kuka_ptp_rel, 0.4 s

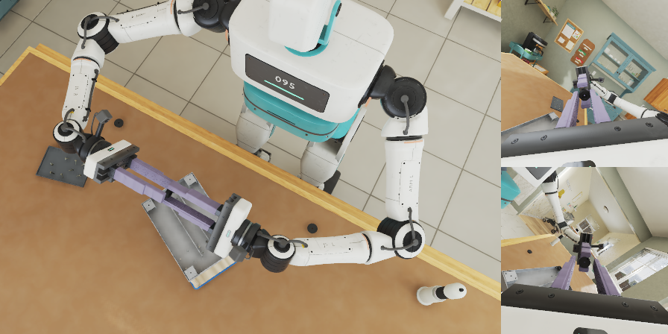R joints 57 60 -56 94 -19 61 -128, 473 -116 309, 1 100 0, 71 -1 70, 44. L joints 58 30 -57 97 -47 39 -19, 473 -99 310, 0 -100 1, -71 1 70, 28. Torso joints 301. Base. Camera 624 176 1220, -30 -16 -94, -49 87 0

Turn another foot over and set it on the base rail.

R: PTP_REL {A1 -0.51, A2 2.35, A3 1.53, A4 -1.92, A5 1.33, A6 4.11, A7 -0.29}
L: PTP_REL {A1 -0.04, A2 0.07, A3 0.07, A4 -0.01, A5 0.06, A6 0.10, A7 -0.05}
L: GRIP(24.9)
